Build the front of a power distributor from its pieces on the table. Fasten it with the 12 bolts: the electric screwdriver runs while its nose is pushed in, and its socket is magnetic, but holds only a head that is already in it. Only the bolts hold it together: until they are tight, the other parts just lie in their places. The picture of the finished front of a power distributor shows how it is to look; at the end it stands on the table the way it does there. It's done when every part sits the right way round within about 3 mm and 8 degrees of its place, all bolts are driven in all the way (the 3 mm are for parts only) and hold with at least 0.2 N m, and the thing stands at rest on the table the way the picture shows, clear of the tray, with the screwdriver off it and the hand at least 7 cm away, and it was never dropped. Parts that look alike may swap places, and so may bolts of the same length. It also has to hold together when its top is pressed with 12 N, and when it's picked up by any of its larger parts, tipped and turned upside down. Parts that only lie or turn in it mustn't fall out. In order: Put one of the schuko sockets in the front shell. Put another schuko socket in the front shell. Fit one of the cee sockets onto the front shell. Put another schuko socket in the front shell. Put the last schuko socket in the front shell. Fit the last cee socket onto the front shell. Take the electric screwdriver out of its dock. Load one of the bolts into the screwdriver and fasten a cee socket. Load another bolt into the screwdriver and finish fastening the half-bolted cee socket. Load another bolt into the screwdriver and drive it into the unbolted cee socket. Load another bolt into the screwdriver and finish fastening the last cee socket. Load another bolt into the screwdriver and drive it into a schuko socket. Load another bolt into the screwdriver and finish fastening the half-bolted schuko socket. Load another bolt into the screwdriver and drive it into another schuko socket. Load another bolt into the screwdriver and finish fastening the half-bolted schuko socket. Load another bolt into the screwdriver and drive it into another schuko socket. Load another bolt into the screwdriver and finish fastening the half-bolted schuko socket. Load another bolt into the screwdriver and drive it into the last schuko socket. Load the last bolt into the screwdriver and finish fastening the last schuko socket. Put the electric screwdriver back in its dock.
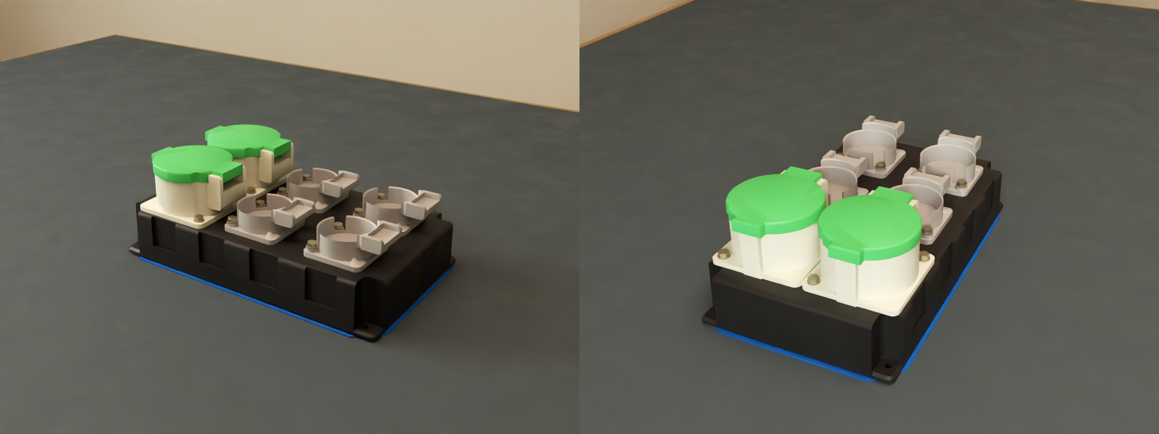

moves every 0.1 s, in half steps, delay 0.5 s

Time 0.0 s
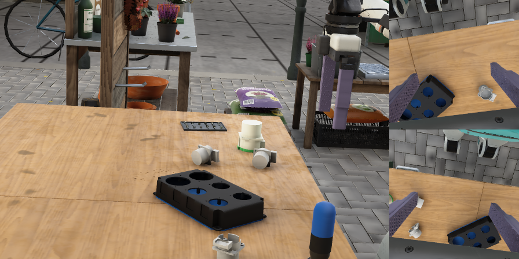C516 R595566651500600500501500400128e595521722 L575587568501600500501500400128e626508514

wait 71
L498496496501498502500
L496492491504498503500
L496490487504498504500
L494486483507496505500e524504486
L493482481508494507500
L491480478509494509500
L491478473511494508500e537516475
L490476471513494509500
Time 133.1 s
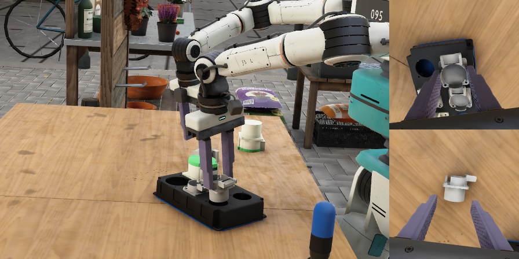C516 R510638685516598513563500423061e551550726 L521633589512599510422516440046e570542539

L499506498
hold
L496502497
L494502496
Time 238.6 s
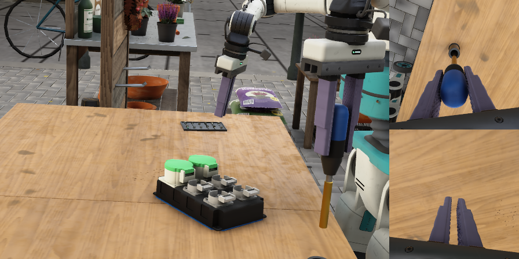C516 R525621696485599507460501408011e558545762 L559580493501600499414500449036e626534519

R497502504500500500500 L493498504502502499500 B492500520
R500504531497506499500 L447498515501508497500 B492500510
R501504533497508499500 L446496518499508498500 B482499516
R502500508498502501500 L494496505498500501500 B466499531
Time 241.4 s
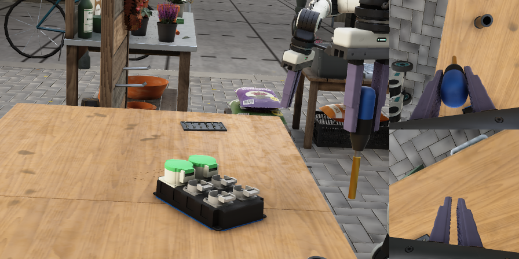C516 R578620733486598511444501417011e615544792 L573579527501600499406501466036e648532540

R482500478500494500500 L531498467500494500500e529502481 B500500461
R479498475502492499500e470500484 L534498461500492500500 B500500472
R475500472500490500500 L538498455500490500500 B500500484
R474502470500490500500 L542500450502490499500 B501500495
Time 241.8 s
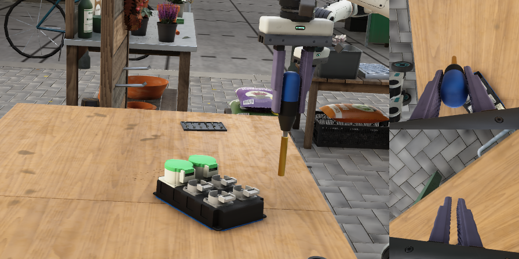C516 R592620752488599513428501430011e642544803 L546579552500600499401500485036e621532550

R472500469500490500500 L540498451502490499500 B510500504
R474498470500490500500 L539498456500492500500 B524500511
R475502477500492500500 L530500465500492500500 B539501517
R478504482500494500500 L523500475499494498500 B550501522
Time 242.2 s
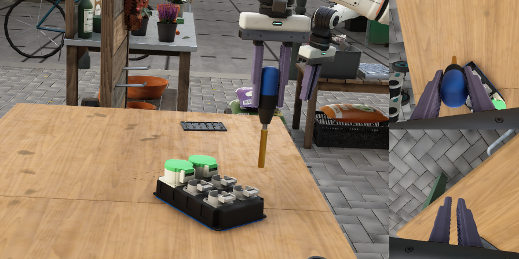C516 R597619757489599513425501434011e652543805 L540579559500600499400500490036e612533554

R486502485500496500500 L521500479499494498500 B556501525
R492500488500496500500 L517498485 B558501526
R495500494 L512498492 B555501524
R499500498 L502498499 B547501521
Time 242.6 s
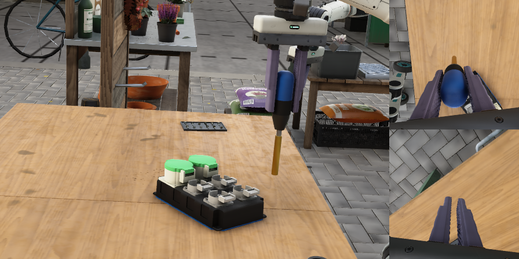C516 R583619750488598512431501427011e640545802 L545579548500600499402499482036e617534550

R506498504500502500500 L494496505 B535501516
R512498510 L487496511500502500500 B521501510
R512498516498504501500 L482496518500504500500
R513498518498506501500 L479494521501506502500
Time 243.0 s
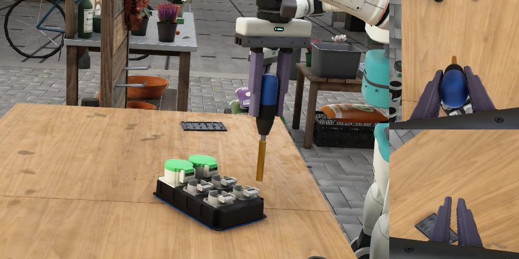C516 R551620745487598511440501420011e605545801 L536579540500600499404500471036e609535549

R512498514 L484494517
R506500508501502502500 L489498510498502501500
R500500504
R501504502 L496502502
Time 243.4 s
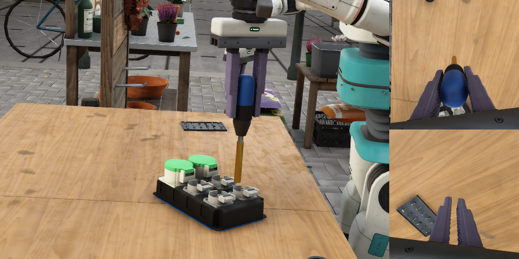C516 R536620744487599511442501418011e583545801 L525580538501600499405501468036e597535550

R501504502
hold
hold
hold
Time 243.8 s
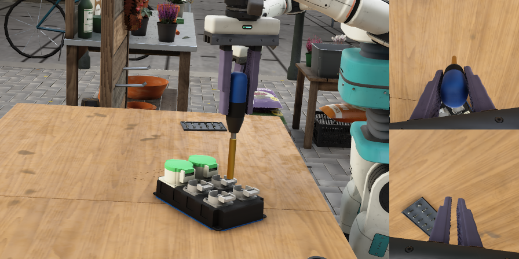C516 R539620746486598511440500420011e586545803 L523579541500600499404500471036e594534551

hold
hold
hold
hold
hold
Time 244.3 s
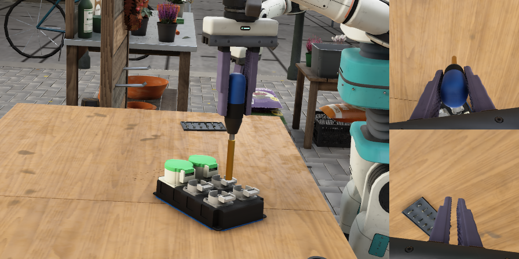C516 R538620747486598511440501420011e586545803 L522580541500600499404500471036e594534551

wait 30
R496498506500504500500 L500494509
R492498515497508499500 L500488522
R486502529496514500500 L498482546
R479508544495520498500 L498478568
R473514554495528498500 L499480583
R468518561495532498500 L497484589
R467522563494532496500 L497486593
R468528562494532496500 L495488598
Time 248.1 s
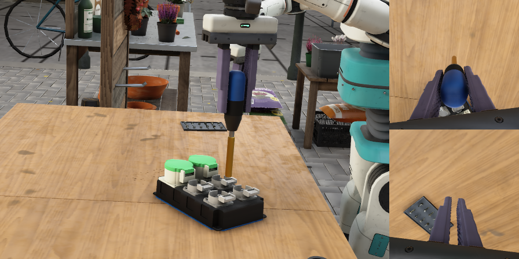C516 R537620749487599510436500423011e587545804 L522578545500600499404500470036e594534551

R468534562495532498500 L494492601
R468536565496532497500 L495496603
R467540563496532497500e495508494 L498498604e462490519
R467542563496532497500 L498498604
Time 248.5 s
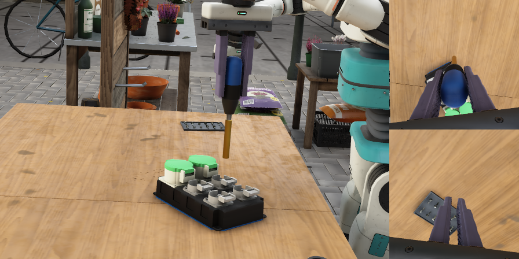C516 R531623761491599509422498438011e591546807 L522575563500600498404500470036e592534552

R468542558496530497500 L497498602
R472540552497528499500 L497504602502498499500
R479532539500520500500 L497506602
R487520524500514500500 L497506602
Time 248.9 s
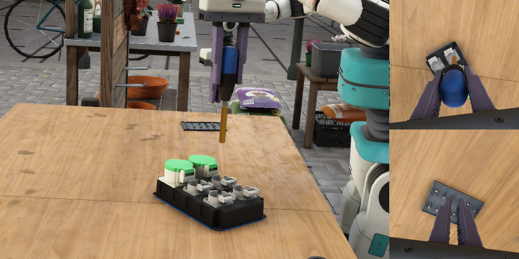C516 R524631775496600506409499459011e592549807 L521574585500600498404500471036e585534555

R492510511 L496508600e451492545
Re497500499 L497512597e455480545
L498512595
L497512593e456486551
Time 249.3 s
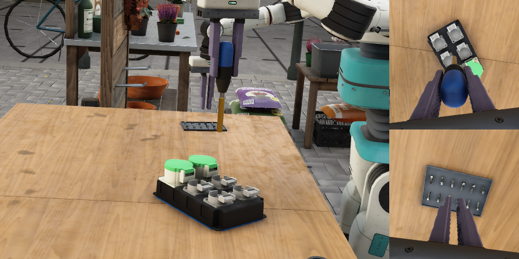C516 R518640787500600504402500480011e588552804 L520575607501600499405500470036e575532561

R503502501 L496516591
L494516592
L497520593
L497522593
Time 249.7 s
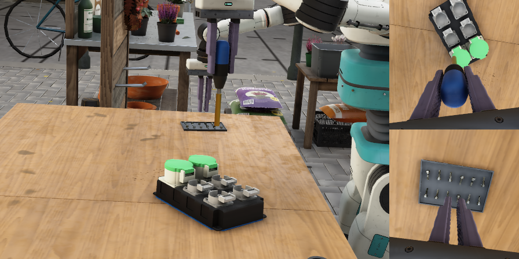C516 R516642789500600504401500484011e587554802 L519577629501600499405501470036e564531570

L497524593
L499528592e471504572
L499528588
L497528580
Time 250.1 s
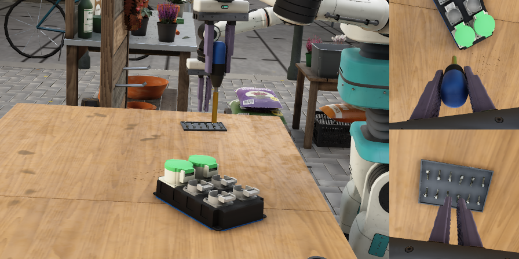C516 R516642789500600504401500484011e587554802 L518581649501600499405501470036e554529583

L498522559
L499516538
L498506519
hold
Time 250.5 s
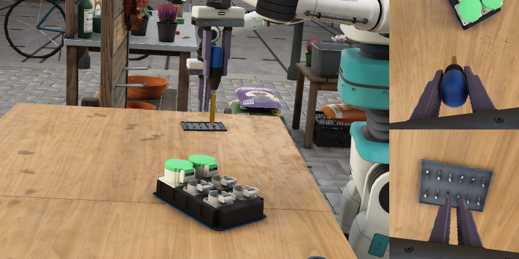C516 R516642789500600504401500484011e587554802 L518587669501600499405501470036e546531599

hold
hold
hold
hold
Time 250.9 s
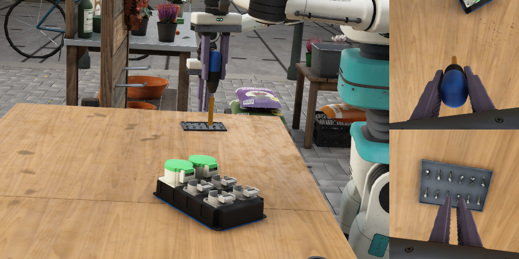C516 R516642789500600504401500484011e587554802 L518592681501600499405501470036e543533611

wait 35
R501502497500502500500
R498508492500504500500
R496516484500508500500
R496522478500512500500
R496526473500514500500
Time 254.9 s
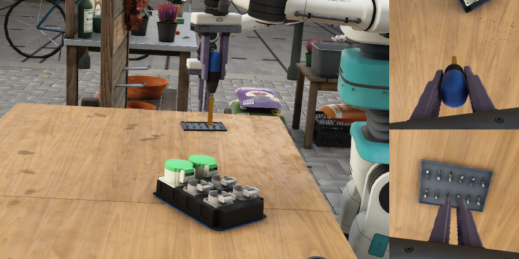C516 R516642789500600504401500484011e587554802 L517592681501600499405501470036e543533611

R497522479500512500500
R498516487500508500500
hold
R501502497
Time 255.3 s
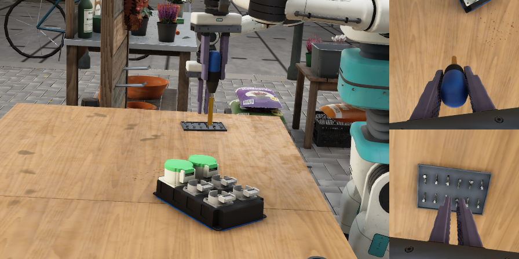C516 R516644787500600504401500489011e586555801 L517592681501600499405501470036e543533611

hold
hold
hold
hold
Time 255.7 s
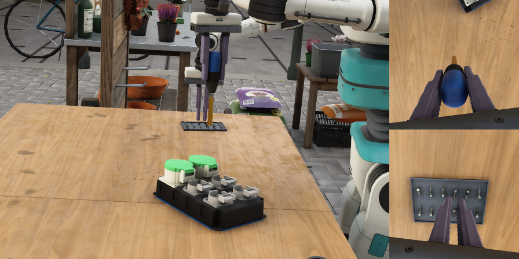C516 R515648783501600504400501496011e584557799 L517592681501600499405501470036e543533611

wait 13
R500502500
R500508500
R500516500500502500500
R500522500
R500522500500502500500
R500518500
R500512500
